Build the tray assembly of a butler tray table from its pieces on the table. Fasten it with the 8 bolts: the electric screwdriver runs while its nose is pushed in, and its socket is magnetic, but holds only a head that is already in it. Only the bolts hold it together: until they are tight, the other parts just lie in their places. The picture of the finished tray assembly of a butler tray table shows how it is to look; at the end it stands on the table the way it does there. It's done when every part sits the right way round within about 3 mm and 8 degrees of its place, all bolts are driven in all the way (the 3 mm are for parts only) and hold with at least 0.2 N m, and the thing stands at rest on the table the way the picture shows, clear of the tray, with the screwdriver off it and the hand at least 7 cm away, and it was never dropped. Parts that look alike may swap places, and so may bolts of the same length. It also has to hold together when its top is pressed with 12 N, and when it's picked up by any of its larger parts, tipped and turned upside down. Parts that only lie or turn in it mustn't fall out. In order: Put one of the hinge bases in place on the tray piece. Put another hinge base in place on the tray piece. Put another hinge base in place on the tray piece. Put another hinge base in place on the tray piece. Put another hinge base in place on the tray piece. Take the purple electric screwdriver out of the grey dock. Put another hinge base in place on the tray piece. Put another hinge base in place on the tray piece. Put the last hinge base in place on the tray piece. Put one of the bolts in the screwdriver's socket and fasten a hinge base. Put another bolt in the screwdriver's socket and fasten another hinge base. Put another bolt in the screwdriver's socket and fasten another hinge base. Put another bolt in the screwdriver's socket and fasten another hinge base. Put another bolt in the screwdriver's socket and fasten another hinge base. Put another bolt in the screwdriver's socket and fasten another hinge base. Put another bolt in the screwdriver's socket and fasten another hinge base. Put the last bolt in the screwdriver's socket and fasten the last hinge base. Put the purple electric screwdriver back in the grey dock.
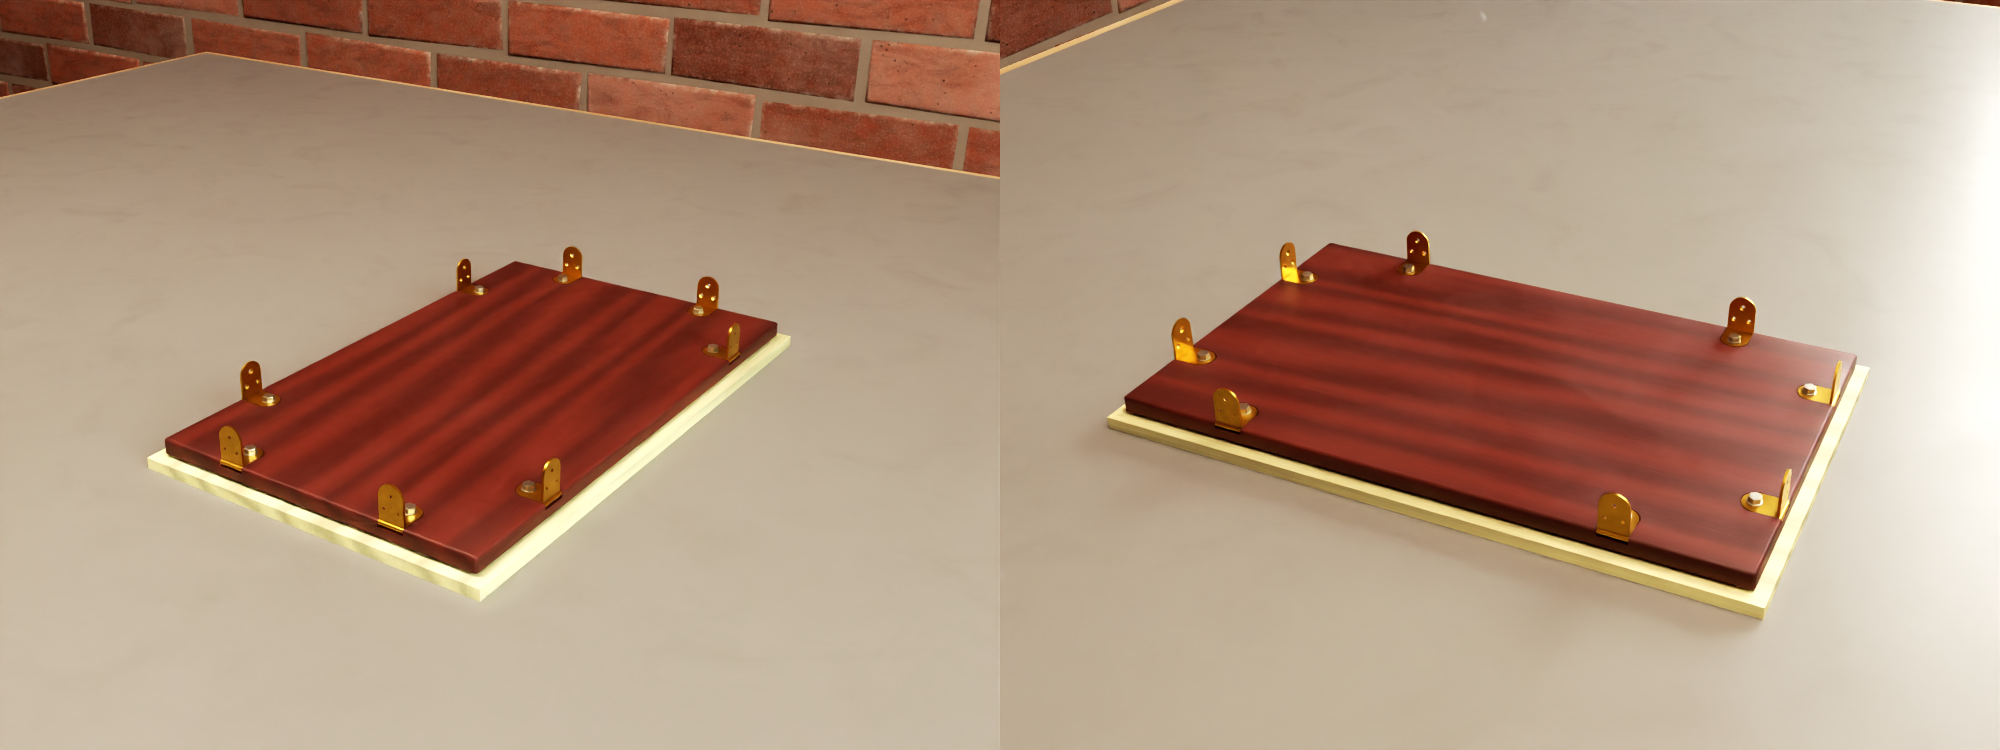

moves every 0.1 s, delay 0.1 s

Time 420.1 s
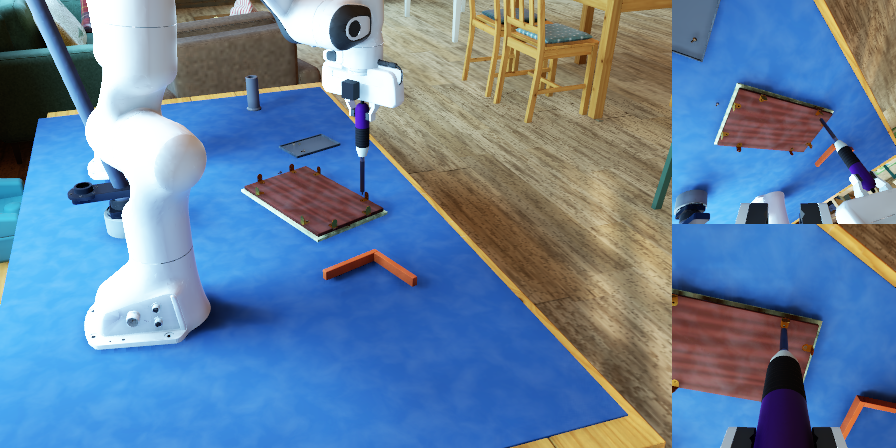C529 R512635610500600500577500436031e441530530 L489610683513590459585469459018e372525683

L498530520508515496500
R500499500 L493538515508515496500
L489543513509515497500
L487543513509515497500
L486542511508516497500
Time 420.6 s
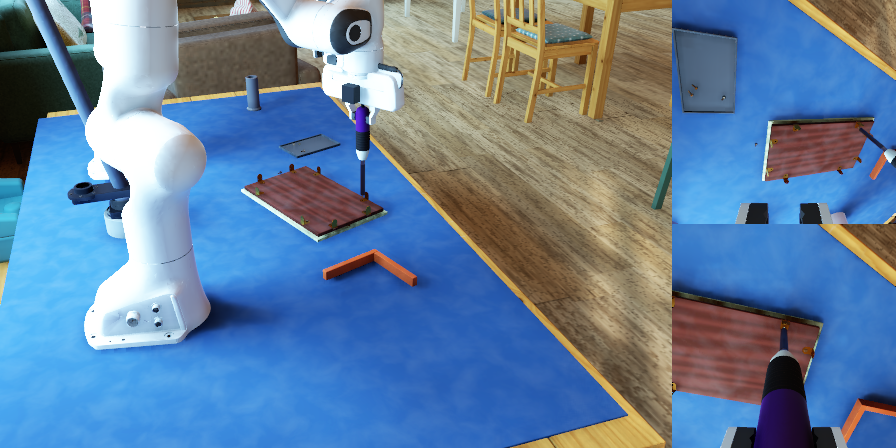C529 R513636610500600500577500436031e442531530 L489624692509595470567472431018e379525684

L486542510508516498500
L485542510509516498500
L484542510508516498500
L486541509508516499500
L487541509508516500500
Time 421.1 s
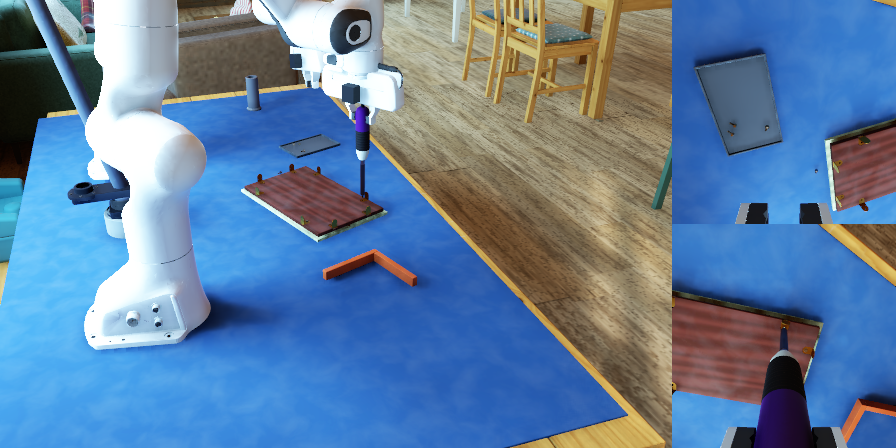C529 R512636610500600500577500436031e442531530 L481647698506598482540481411018e387527684

L487541508508516500500
L486541508508516500500
L488540508507516500500
L490539508507515501500
L494536505505512501500
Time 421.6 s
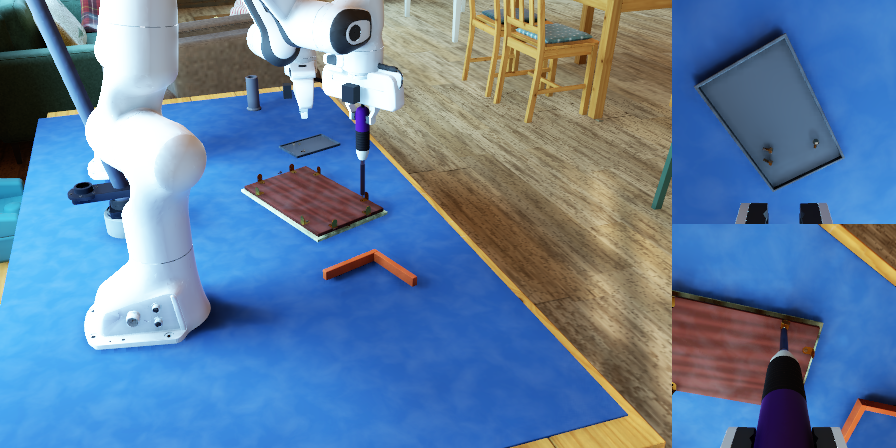C529 R512636610500600500577500436031e442531530 L474668703502600494510494401018e401532683

L496532502504508501500
L497526502502504500500
L498519501
L500510501
L501504500
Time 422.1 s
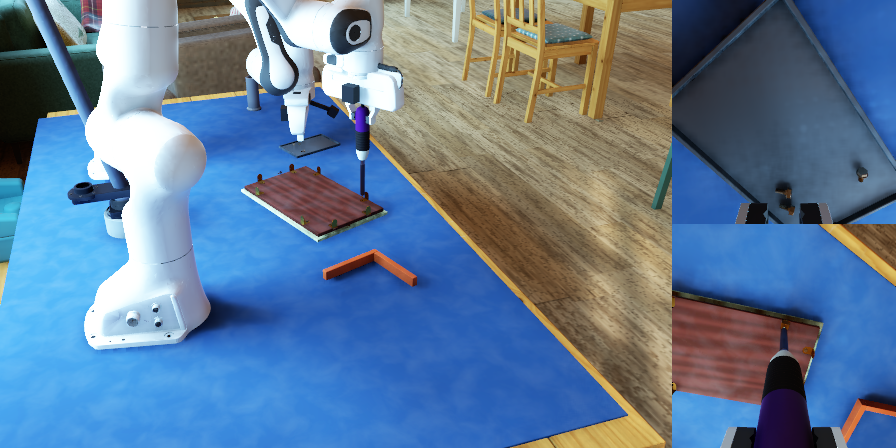C529 R512636610500600500577500436031e442531530 L472683705500600500497500400018e415539684

hold
hold
L500500500
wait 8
R500500500 L500501500
R500502499 L500503499
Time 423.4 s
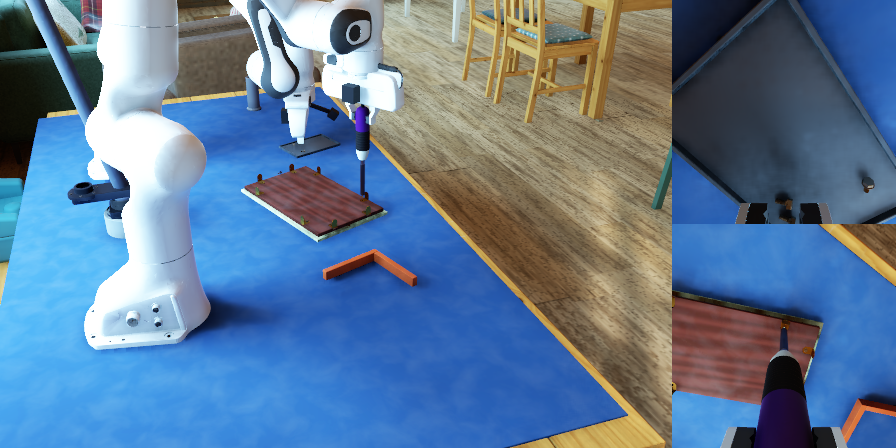C529 R512636610500600500577500436031e442531530 L472685705500600500497500400018e416540685

R500503499 L500505500
R500502499 L501506501
R499501499 L501506501
R500501499 L500504500
R500501500 L499502500
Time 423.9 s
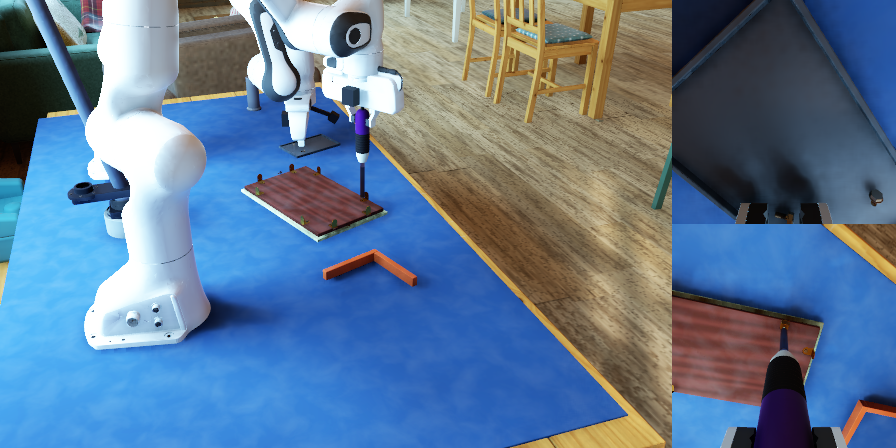C529 R512637609500600500577500436031e442531531 L473688705500600500497500400018e418542685

R500501500
R500501500
R500502501 L500501500501500500482
hold
hold
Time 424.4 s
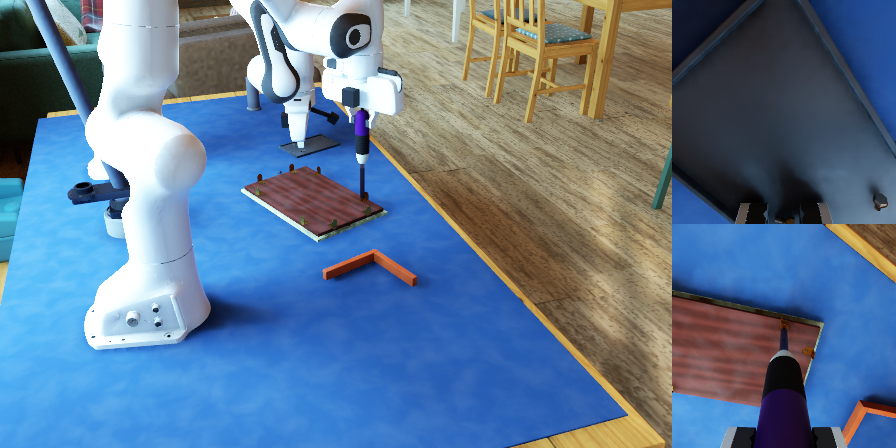C529 R512638609499600500577500436031e443531531 L472688705500600500497500400018e418542685

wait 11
R500500500
R500498500
R500497500
hold
R501499500
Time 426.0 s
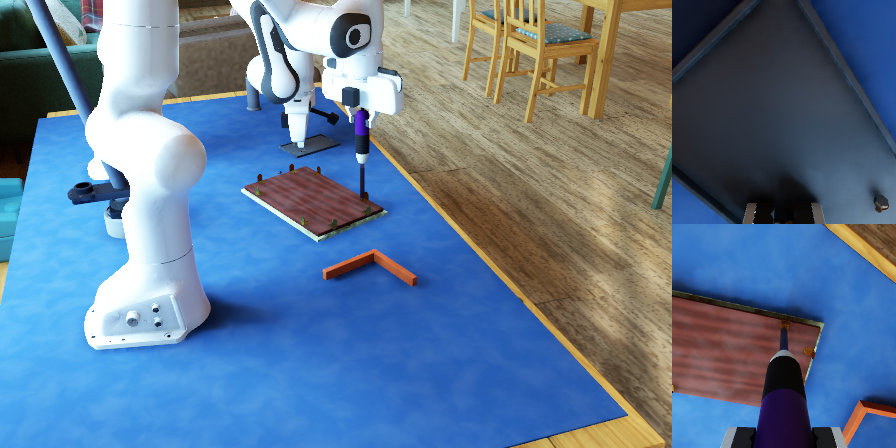C529 R512638609500600500577500436031e442531531 L472689705500600500497500400011e418542685

hold
R500501500
hold
R500501500
hold
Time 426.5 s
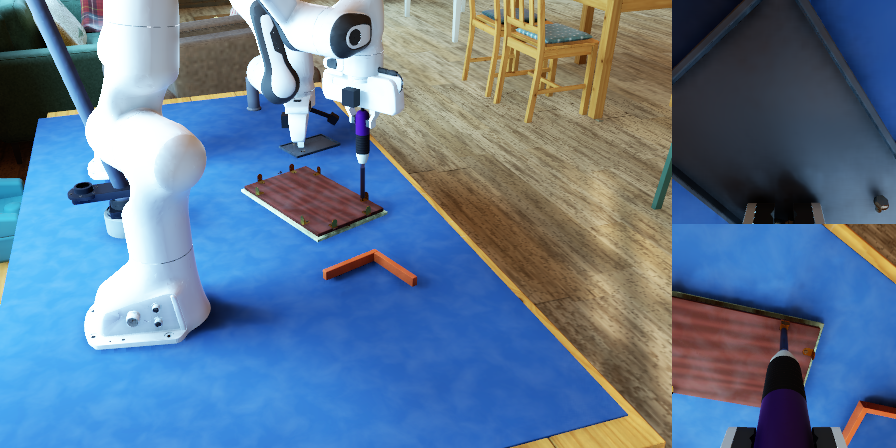C529 R512638609500600500577500436031e443531531 L472689705500600500497500400011e418542685

hold
hold
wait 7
R500500500
hold
R500500500
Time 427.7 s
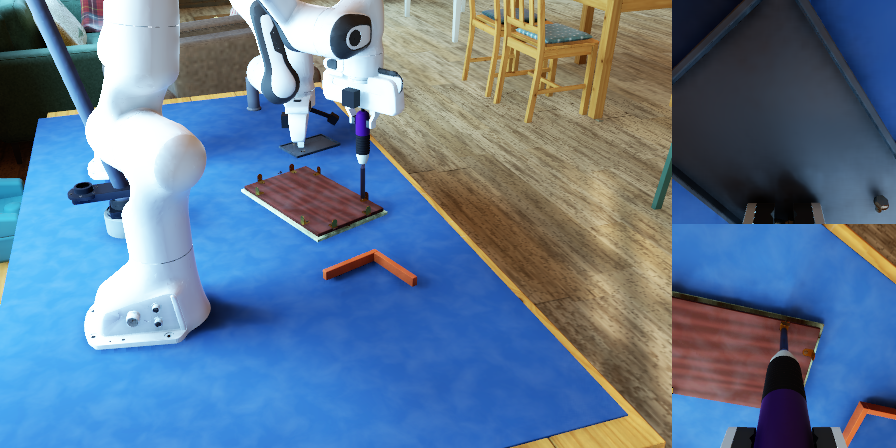C529 R513638610500600500577500436031e443531531 L472689705500600500497500400011e418542685

R500500500
R500501500
hold
R500501500
hold
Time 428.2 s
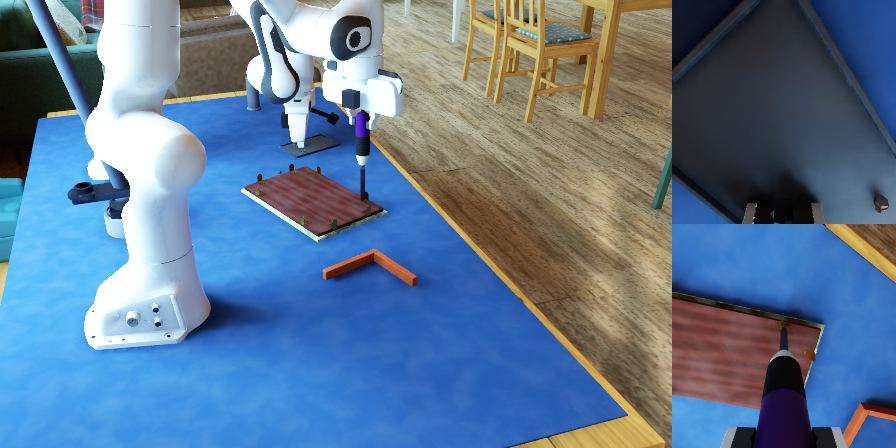C529 R513639610500600500577500436031e443531531 L472689705500600500497500400011e418542685

hold
hold
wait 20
R500502500 L500498499
R500503500 L501497498
R500505500 L504498497
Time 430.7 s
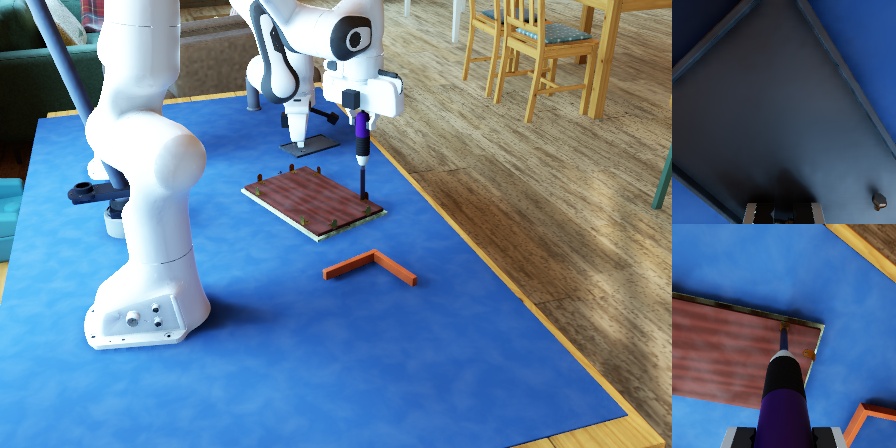C529 R513639610500600500577500436031e443531531 L472688705500600500497500400011e418542685

R500505500 L506500496
R500505500 L505501497
R500505500 L502502498500500500514
R500506500 L500502500499500500507
L500501500
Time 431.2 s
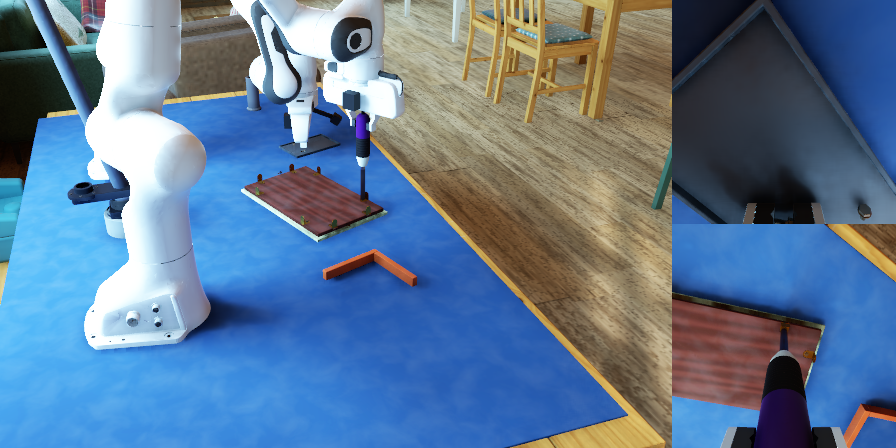C529 R513640610499600500577500436031e443532532 L474688703500600500497501400011e419542684

R500506500 L500500500500500500500
hold
hold
R499506499
L500497500
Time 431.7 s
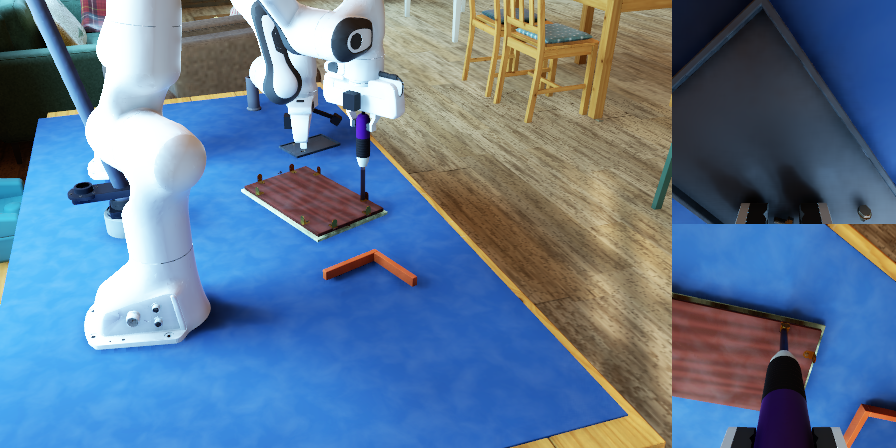C529 R513640610499600500577500436031e444532532 L474688703500600500497500400018e419543684

L500493500500500500492
R500506499 L500492501500497500500
L500494501500492500500
L499497501500487500500
L499500501500483500500
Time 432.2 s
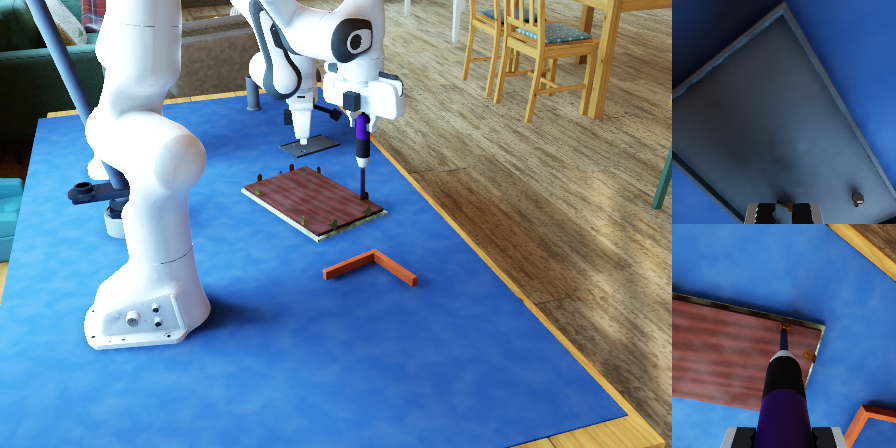C529 R513640610499600500577501436031e444532532 L474686703500600500505500400009e417541683

L499501502500481500500
L499500501500481500500
L500500500500481500500
L500500501500481500500
L500500501500481500500
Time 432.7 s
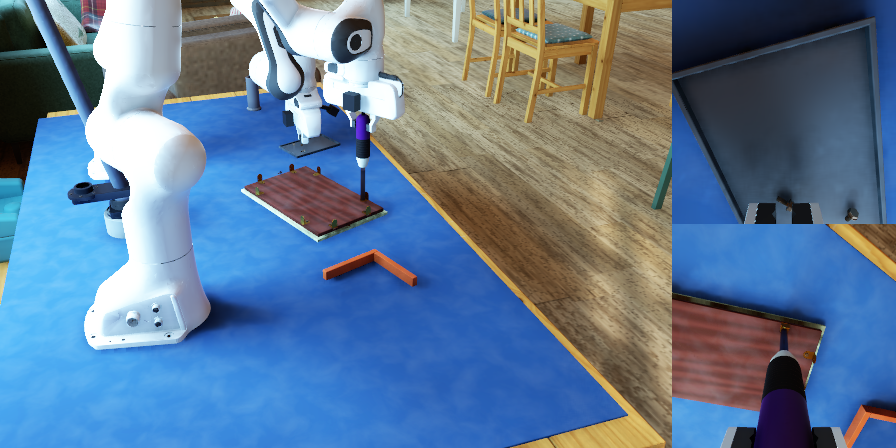C529 R513640610499600500577501436031e444532532 L474686704501600500540500408009e417541681

L500500501500481500500e502502490
R500506500 L500501500500481501500
R500505500 L500501500500481501500
L500500501501481500500
L500499502501481500500
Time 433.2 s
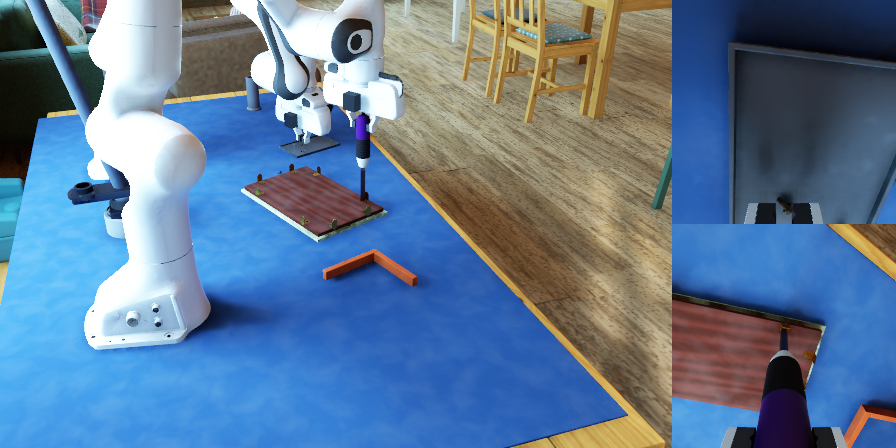C529 R513641610499600500577500436031e444532532 L474686704500600500570500429009e418542677

L500499501500481500500
R500505500 L499500501500481500500
L499500501500482500500
L499500501500481500500
R499505500 L499499501500481500500
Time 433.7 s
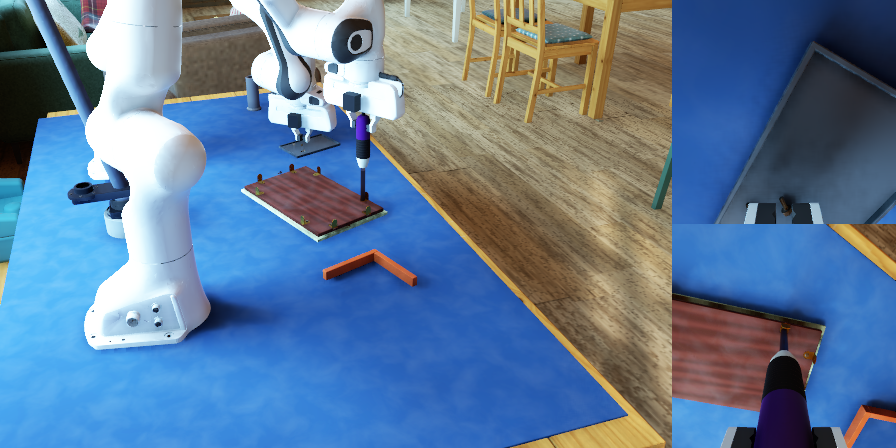C529 R513641610499600500577500436031e444532532 L474685705500600500591500459009e418542674

L499500501500482500500
L500500502500483500500
L500500501500484500500
L500499500500487500500
L500500501500491500500
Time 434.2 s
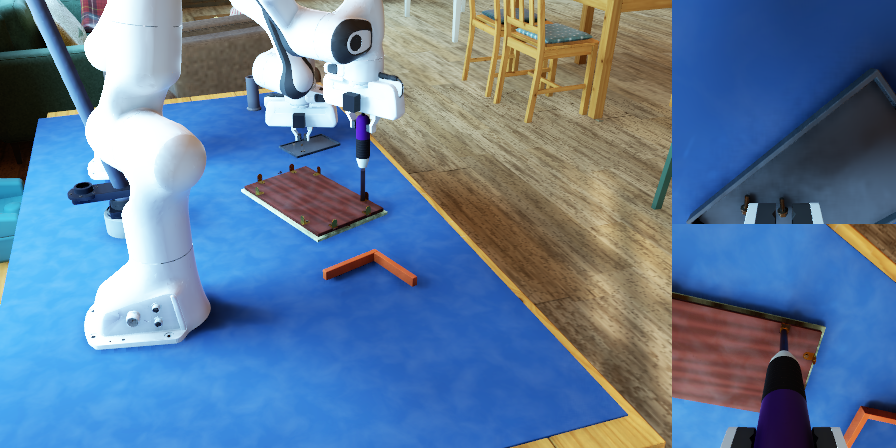C529 R513641610499600500577500436031e444532532 L473685705500600500600500491009e418542672

L500500501500496500500
hold
hold
hold
hold
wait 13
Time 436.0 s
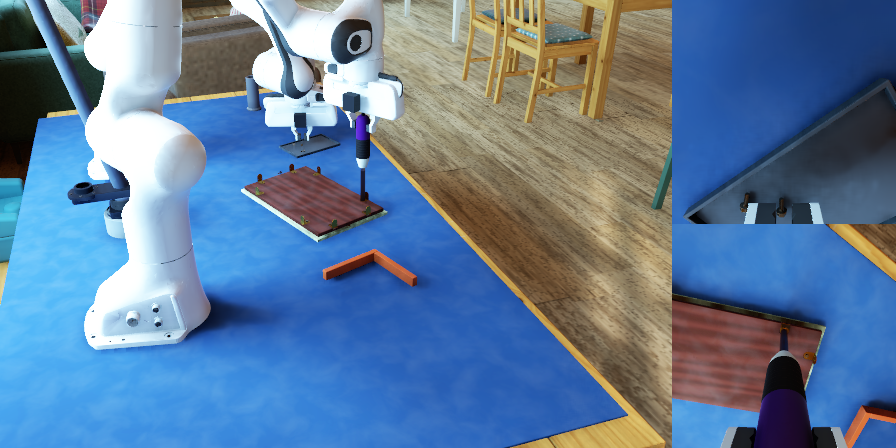C529 R513641610499600500577500436031e444532532 L473685706500600500600500497009e418542672

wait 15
R500503499501500500500 L500498500
R500499497502500501500 L499495500
R502498494504500502500 L499489500500502500500
R504500490506500503500 L500482500500505501500
R508501485508500505500 L502476499500510500500
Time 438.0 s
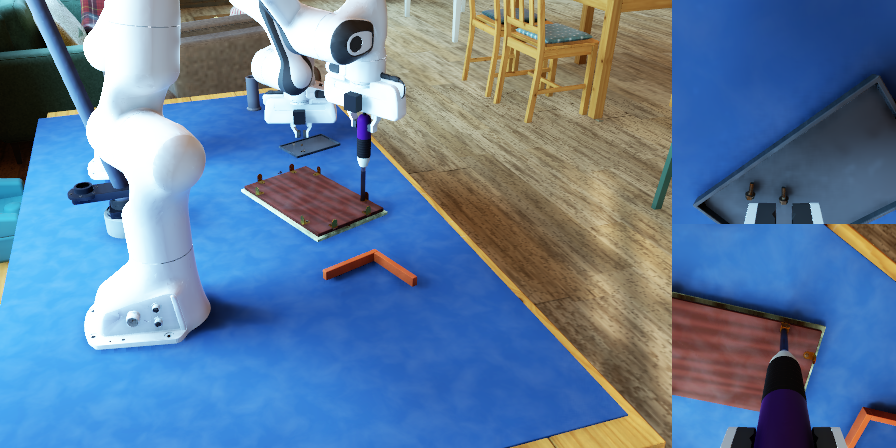C529 R513640609498600503577503436031e443531531 L473683706500600500600500495009e416541672

R511502480511501506500 L502473498500515500500
R512504476513501507500 L504473497500518500500
R512506475514500508500 L506474495500518500500
R512507476513500508500 L506478495500516500500
R511507478511501507500 L506482494500513500500
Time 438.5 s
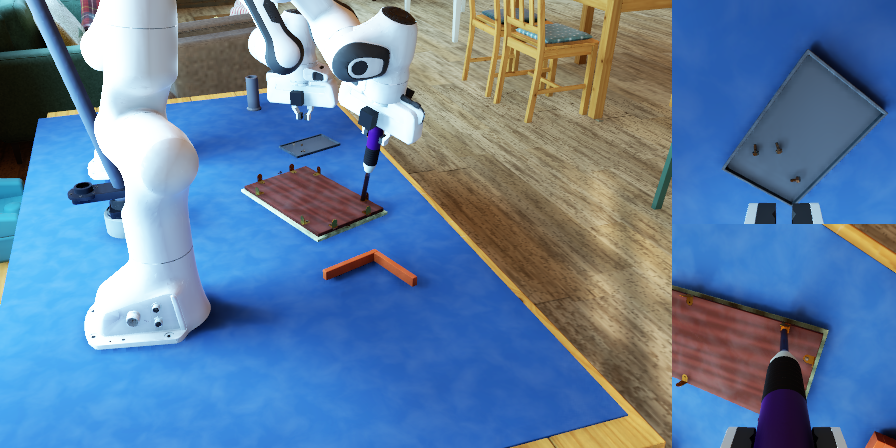C529 R519642597485594529575530441031e444530526 L475668704500600500594500466009e404533675

R510507482509500506500 L506487494500510500500
R508506486507500505500 L505491494500507500500
R505503490505500504500 L503496495
R503499494503500502500 L502500497500501500500
R503494496
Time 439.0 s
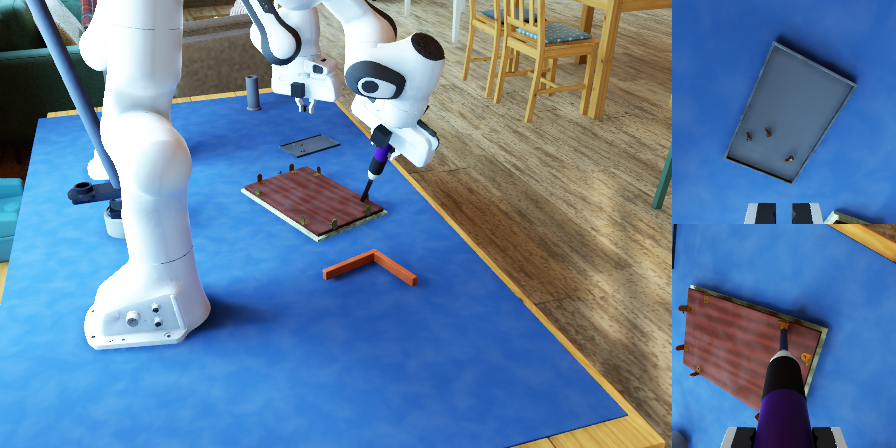C529 R523645589476587543571545446031e449531524 L477663701500600500588500453009e399531677

R503490497
R502484493499500499500
R500478485498500498500
R496473475495500497500
R491472466491500495500 L500500500
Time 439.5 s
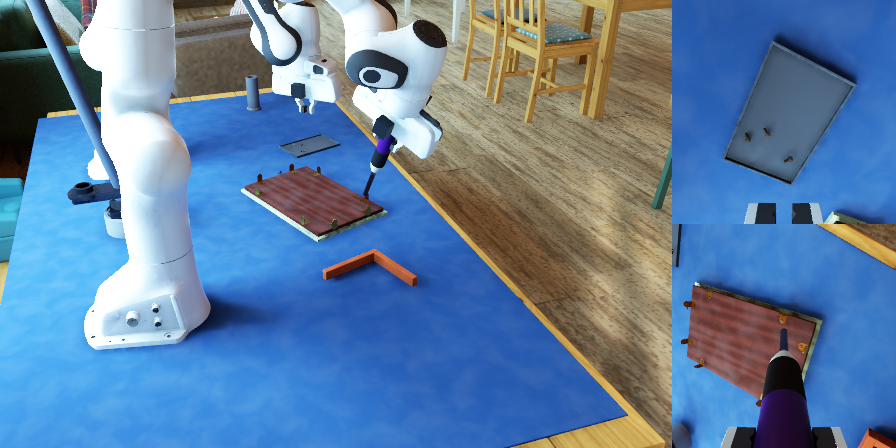C529 R524637584478588542572544446031e445529521 L477663701500600500588500453009e399531676

R487472459488500494500
R485473456487500494500
R484474455487500494500e458495473
R484473456487500494500
R484473457487500494500
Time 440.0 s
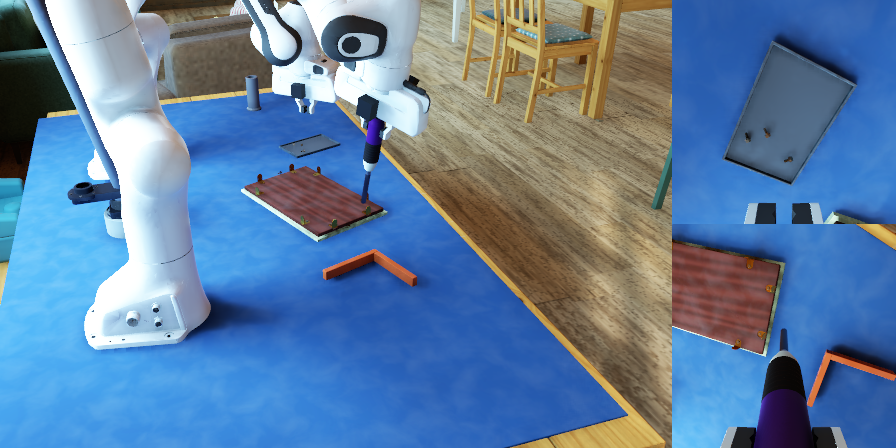C529 R516623561489597521575522438031e424524509 L477663701500600500588500453009e399531676

R484475460487499494500
R485479464489500495500
R487482469491500496500
R490486475494500497500
R492489483496500499500
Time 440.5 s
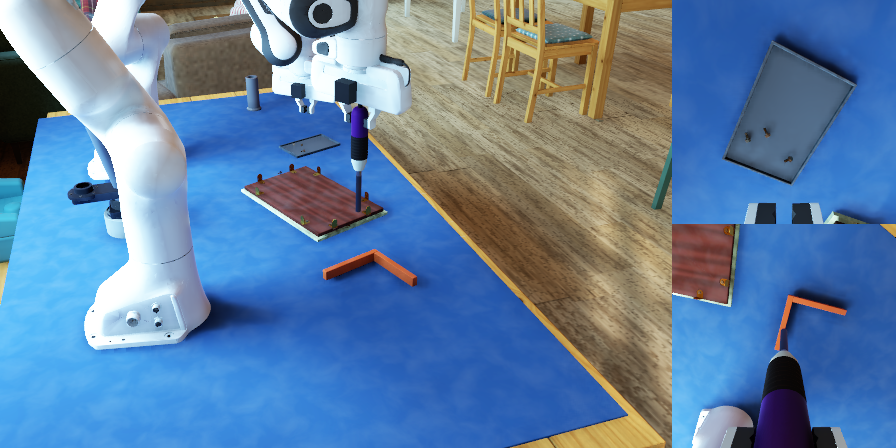C529 R509613544498600503576503436031e403527500 L477663701500600500588500453009e399531676

R494492490498500500500
R496495495
hold
hold
R500499500
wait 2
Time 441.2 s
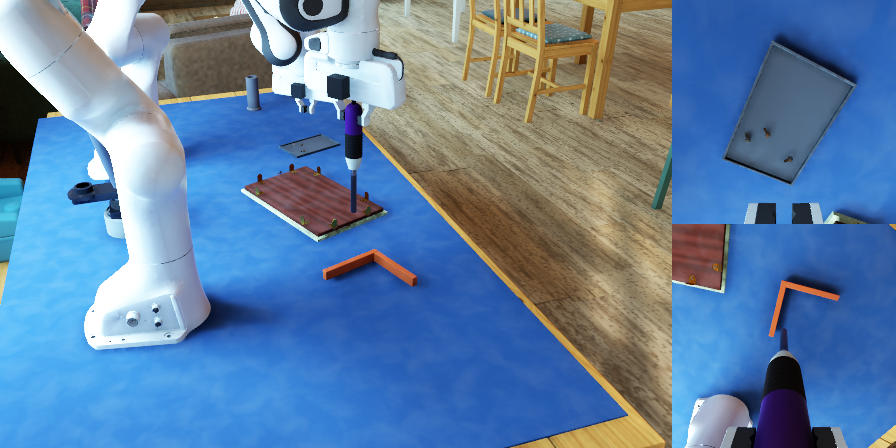C529 R506609538499600500577500436031e397528498 L477663701500600500588500453009e399531676

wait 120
L500498500
L500495499500501500500
L499491497500505500500
L497488495500509500500
L496489493500513500500
L495492491500516500500
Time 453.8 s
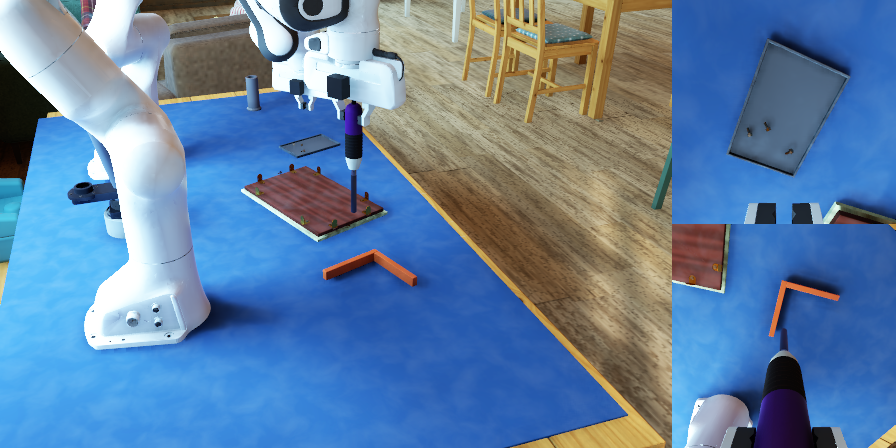C529 R506609538499600500577500436031e397528498 L477660700500600501585500447009e395529679

L495495490500518500500
L496497490500519500500
L497500491500519501500
L497501491499519500500
L497501492499519500500
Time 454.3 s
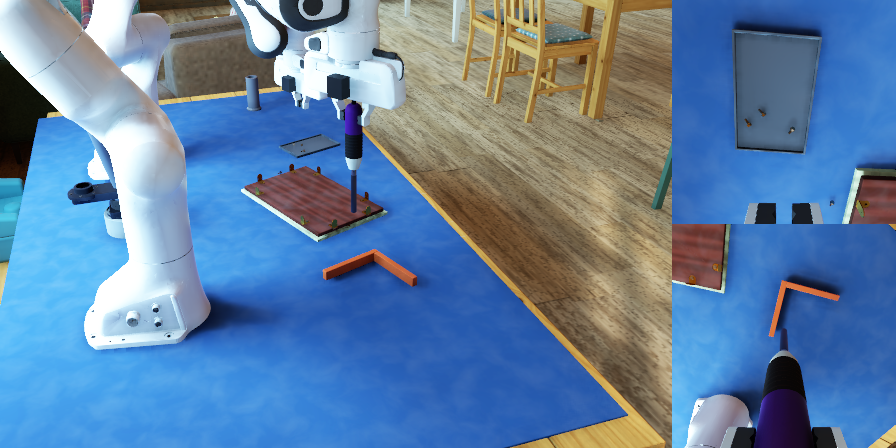C529 R506609538499600500577500436031e397528498 L475657695500600501562501422009e390528681

L497501493500518500500
L496502493500518500500
L496503492500519500500
L496504491500519500500
L497504491500519500500
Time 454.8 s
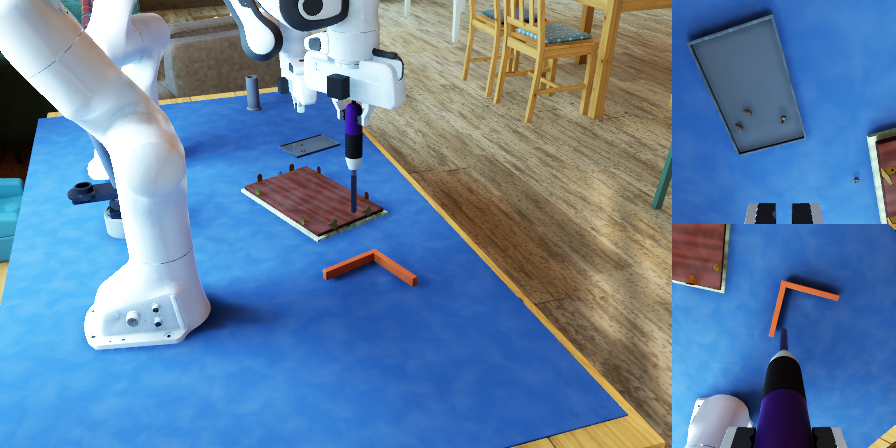C529 R506609538499600500577500436031e397528498 L473658691500600500534500406009e389527681

L497504492500518500500
L497504492500518500500
L497504492500519500500
L497504492500519500500
L496504493500518500500
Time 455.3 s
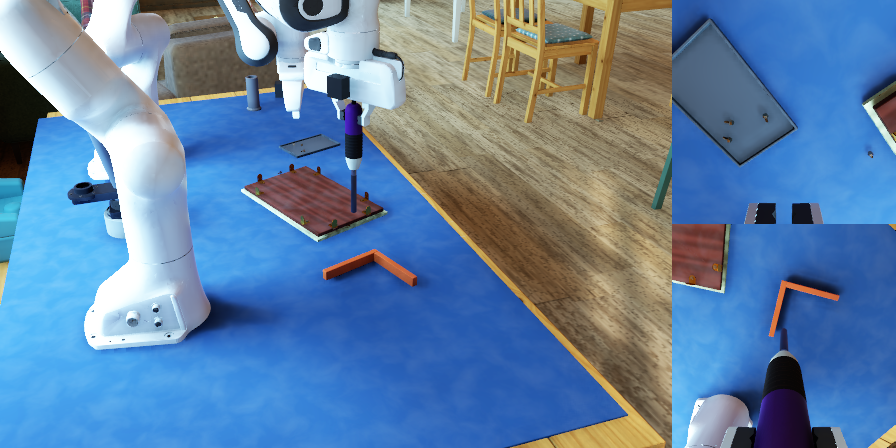C529 R506609538499600500577500436031e397528498 L471660686500600500494500400009e390527680

L496504492500518500500
L496503492500519500500
L496503492500519500500
L497504492500518500500
L497504492500518500500
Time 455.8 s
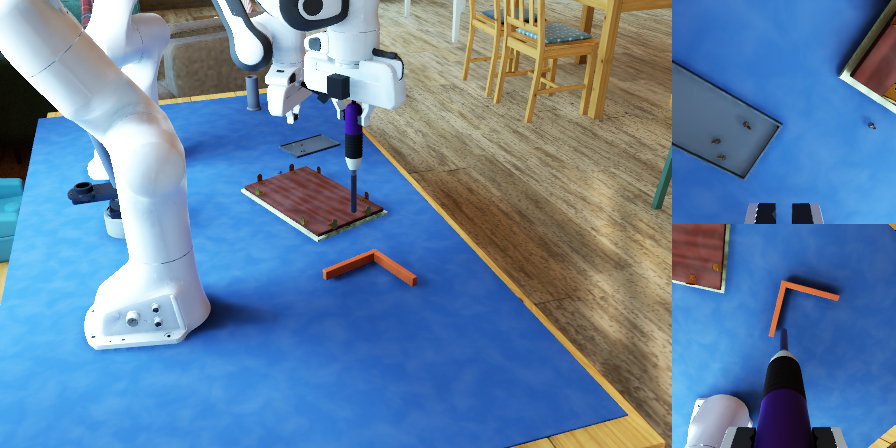C529 R506609538499600500577500436031e397528498 L469662682500600500459500409009e390527679

L497504492500519500500
L497504492500519500500
L496505492500519500500
L496505493500518500500
L496505494500518500500
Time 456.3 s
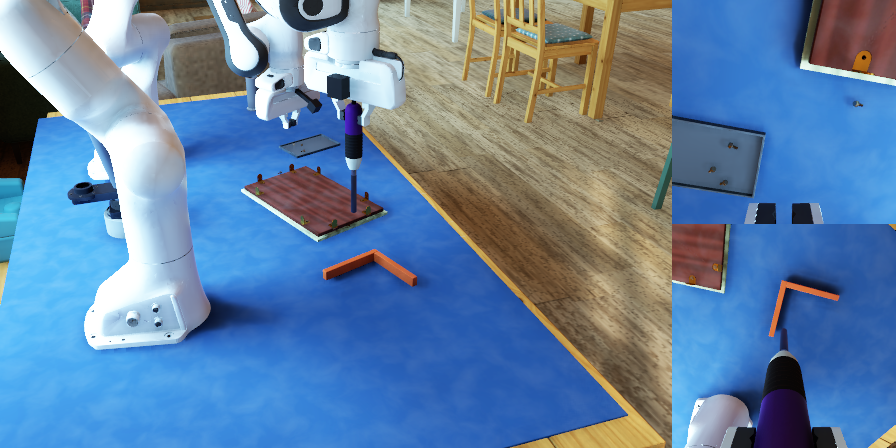C529 R506609538499600500577500436031e397528498 L467665678500600500430500429009e391528677

L496504493500519500500
L496505492500519500500
L497505492500518500500
L497505492500518500500
L497504492500519500500
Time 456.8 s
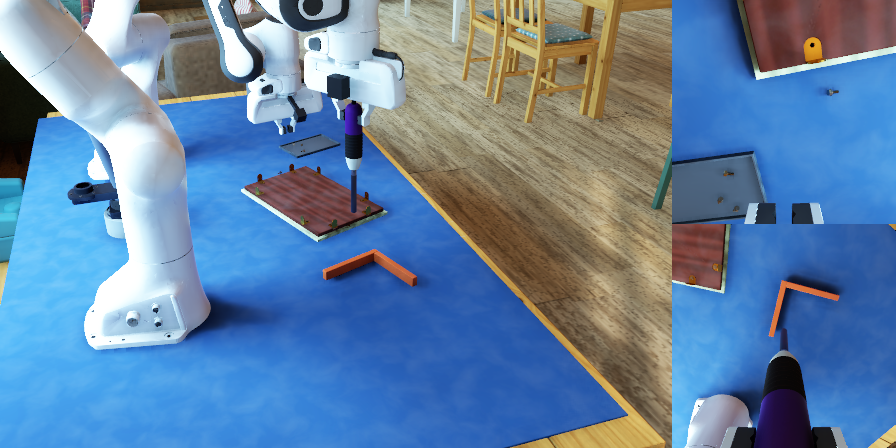C529 R506609538499600500577500436031e397528498 L465667674500600500409500458009e392528675

L496504492500519500500
L496504492499519500500
L497504492499518500500
L497504492500518500500
L497505492501519500500
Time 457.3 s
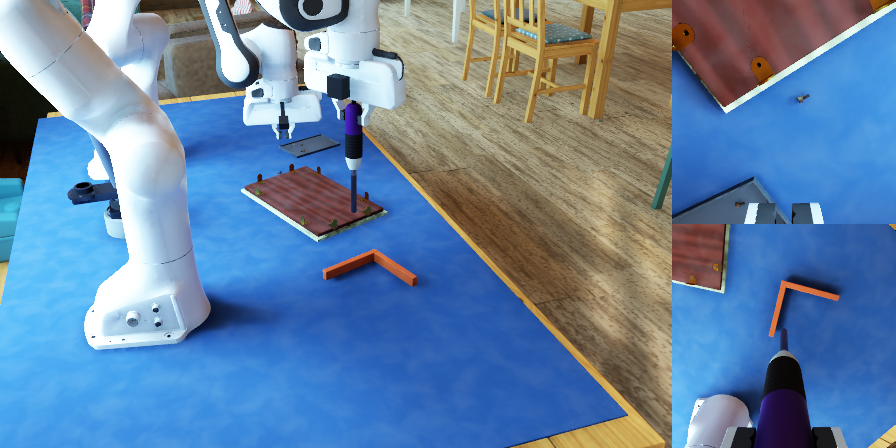C529 R506609538499600500577500436031e397528498 L463669670500600499401500490009e394529674

L496505493500519500500
L496505493500518500500e503502493
L497504493500518500500
L498504492500519500500
L498505493500519500500
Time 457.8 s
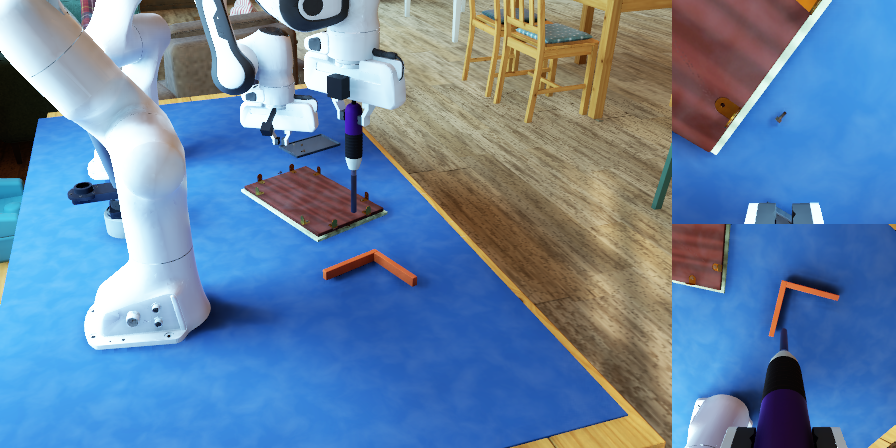C529 R506609538499600500577500436031e397528498 L461672665500600500404500529009e395530671

L497506493500519500500
L497506493500518500500
L497505493500518500500
L496506493500519500500
L497506494500519500500
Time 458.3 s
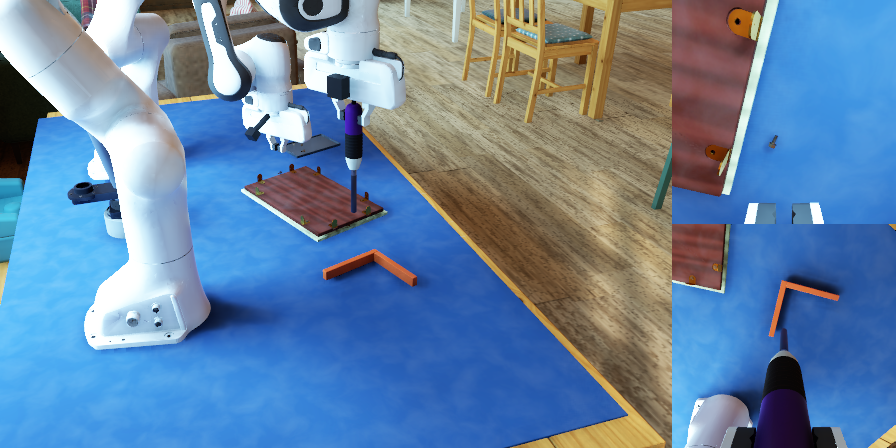C529 R506609538499600500577500436031e397528498 L460675662500600500418500558009e398531669

L498507494500518500500
L498509493500518500500
L497512493500517500500
L497514494500513500500
L498515496500508500500
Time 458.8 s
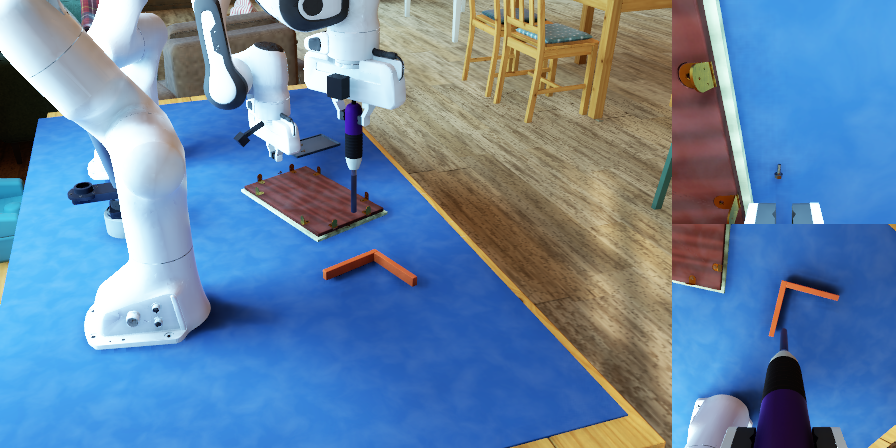C529 R506609538499600500577500436031e397528498 L458679658500600500444500583009e402533667

L499513498500504500500
L500510499
L500506500
hold
L500501500
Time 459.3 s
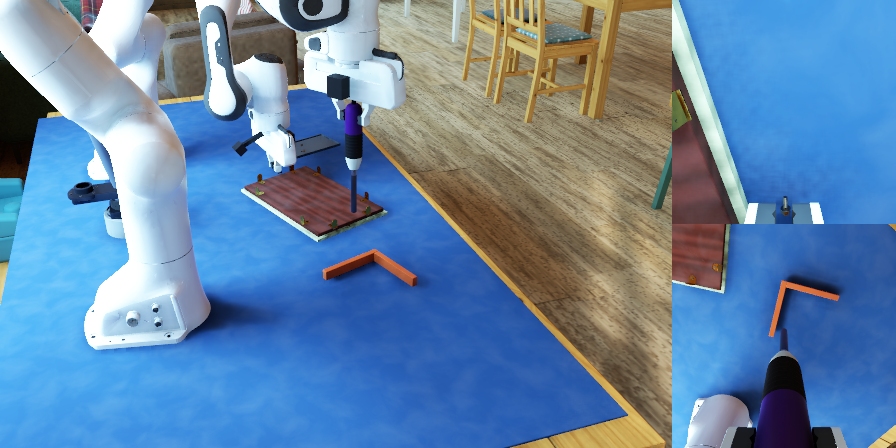C529 R506609538499600500577500436031e397528498 L458686657500600500453500588009e409537666

Le500501497
hold
hold
hold
hold
hold
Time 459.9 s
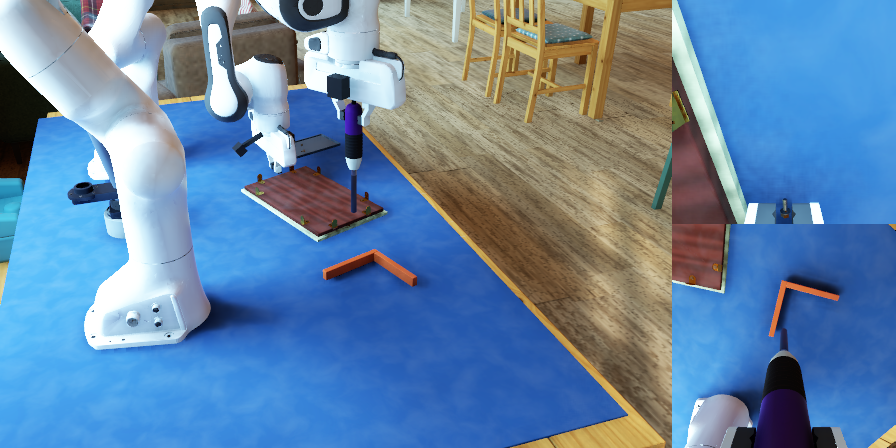C529 R506609538499600500577500436031e397528498 L458686657500600500453500588009e409537665

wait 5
L500501500500499500500
L500503500500498500500
L500505500
L500506500
L499505500
L499504500
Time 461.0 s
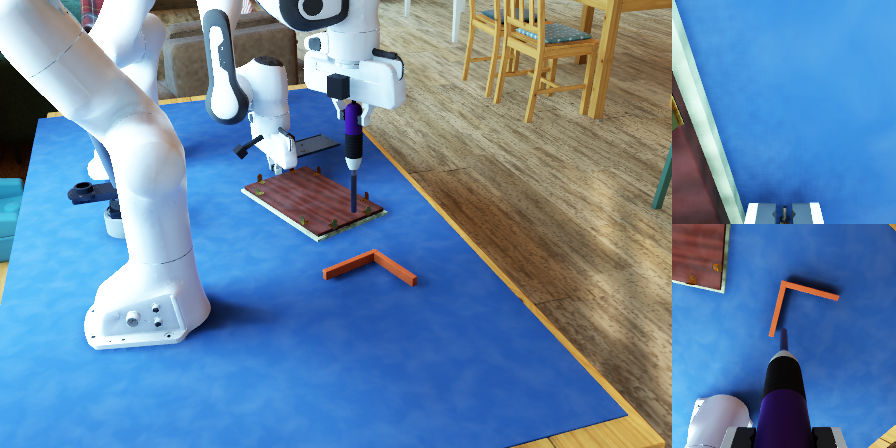C529 R506609538499600500577500436031e397528498 L458688657500600500452500587009e411538665

L500502500
L500501500
L500501500
L501501500500500500491
hold
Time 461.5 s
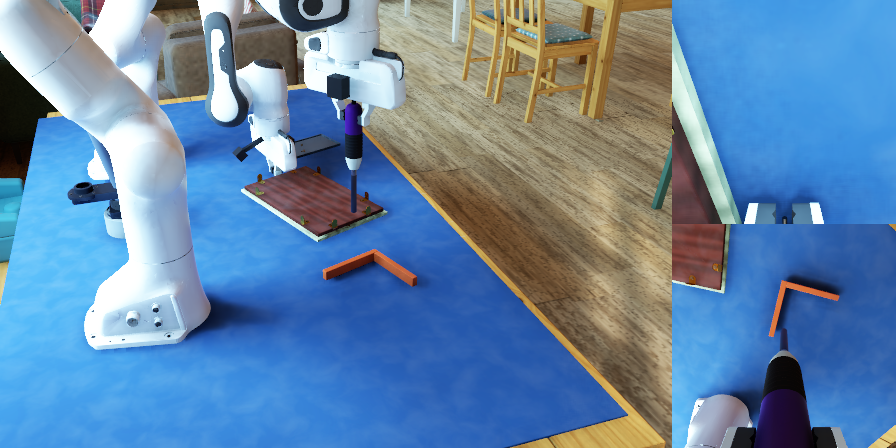C529 R506609538499600500577500436031e397528498 L457689657500600500452500588009e412539664

hold
hold
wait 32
R500495500 L500497500
R500490502 L499493500
R494485510501500500500 L500487500499499500500
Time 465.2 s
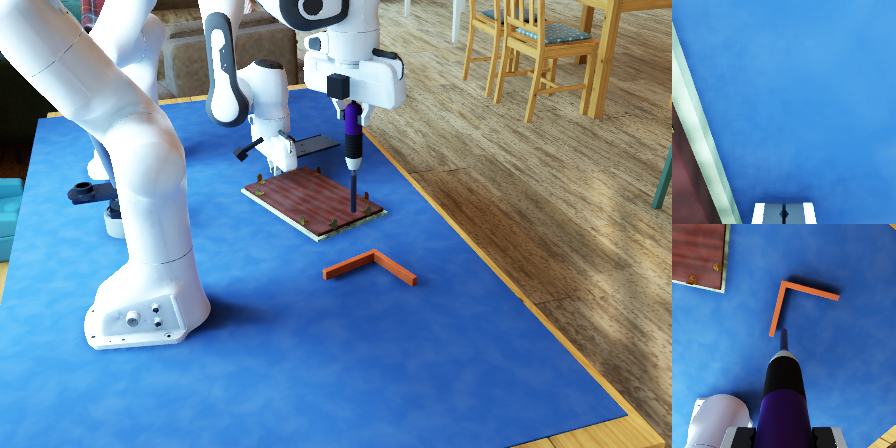C529 R506609538499600500577500436031e397528498 L458689657500600500452500588002e412539664

R487484521502500501500 L500481501499497501500
R479491531504500501500 L499475502499492502500
R472502537506500502500 L498472503498487504500
R467510540507499502500 L497472504497484505500
R465512540508499502500 L496474505497483505500
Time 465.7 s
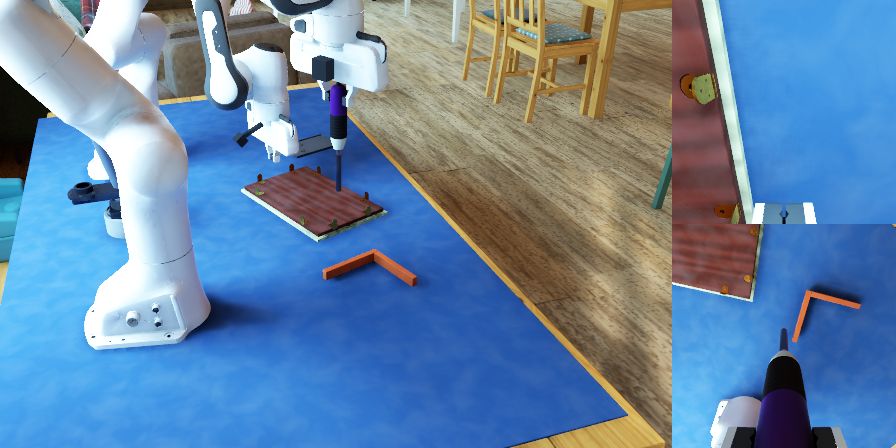C529 R499604549498600504576504435031e393530495 L457679657499600498444500583002e400532669

R468511542509500503500 L497475506497482505500
R471510545508500503500 L497474507497482506500
R475510548508500503500 L497474508497482506500
R478509550508500502500 L496475508498482506500
R481510552509500503500 L496477508498482507500
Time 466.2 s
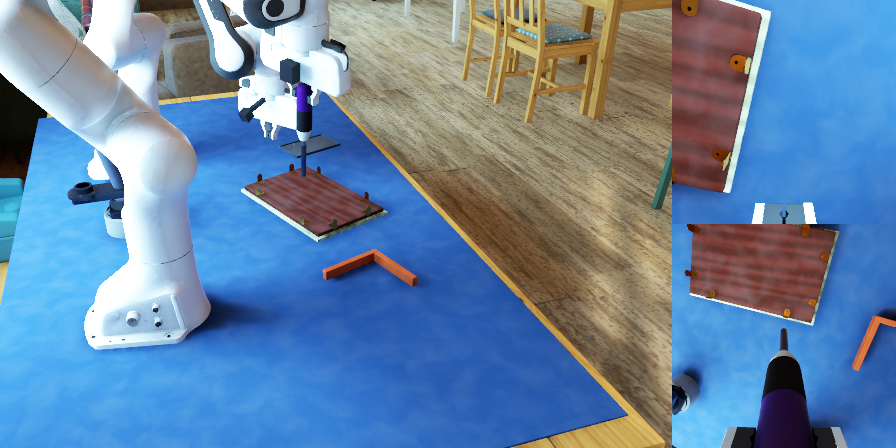C529 R482610575494598519576517437031e393530492 L455664661490599491418497558002e385526677

R485511555509500503500 L497477508499483507500
R490512555508500502500 L496476509499483507500
R494511555508500502500 L496475509499482507500
R498510555509500502500 L496476509499482508500
R500511555509500503500 L496476508500483508500
